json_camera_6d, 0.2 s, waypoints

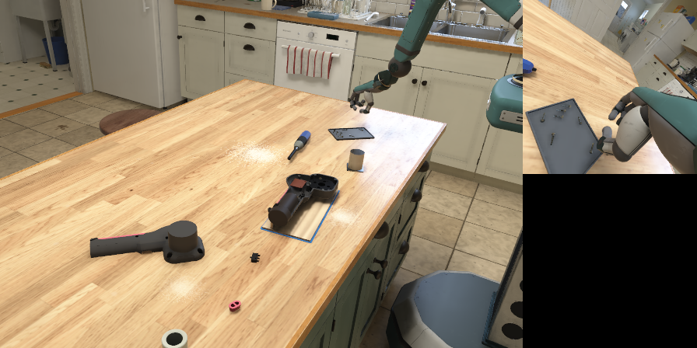R 362 -230 1687, -14 88 45, -58 -44 69, 7, tips 18 31 106, 18 63 108, 6 43 74. Base. Camera 653, 4 -88 -47
{"arm": {"position": [0.362, -0.230, 1.687], "rotation": [-0.803, 0.164, -0.572, -0.579, -0.439, 0.687], "gripper": 0.007, "thumb": [0.018, 0.031, 0.106], "index": [0.018, 0.063, 0.108], "middle": [0.006, 0.043, 0.074]}, "base": [0.000, 0.000, 0.000]}

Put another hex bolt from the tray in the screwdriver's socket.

{"arm": {"position": [0.351, -0.217, 1.681], "rotation": [-0.814, 0.121, -0.568, -0.557, -0.437, 0.706], "gripper": 0.011, "thumb": [0.018, 0.028, 0.106], "index": [0.018, 0.065, 0.108], "middle": [0.006, 0.043, 0.074]}, "base": [0.000, 0.000, 0.000]}
